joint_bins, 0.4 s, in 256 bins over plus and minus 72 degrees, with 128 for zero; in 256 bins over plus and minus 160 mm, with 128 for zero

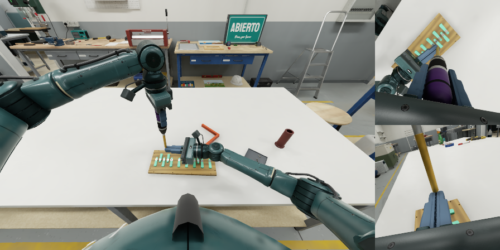R joints 40 24 -68 82 135 -28 87, 471 88 98, 17 97 -14, 98 -17 1, 1. L joints 91 28 -79 94 92 -102 6, 471 94 268, 2 0 -100, 87 50 2, 32. Torso joints 389. Base. Head 0 42. Camera 113 0 564, 74 0 -67, 0 -100 0

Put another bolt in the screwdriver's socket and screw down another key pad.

128 128 128 128 128 128 128 0 127 128 129 127 128 127 173 0 128 128 128 128 128 128
